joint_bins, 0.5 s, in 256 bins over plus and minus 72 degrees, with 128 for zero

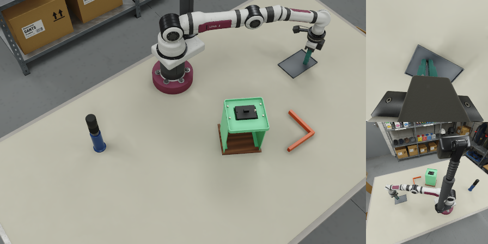R joints -61 82 23 -26 89 13, 280 509 775, 0 0 -100, 38 -92 0, 6. Camera 899 -643 2135, -43 33 -84, 61 79 0

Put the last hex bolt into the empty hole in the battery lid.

127 121 139 130 123 143 0
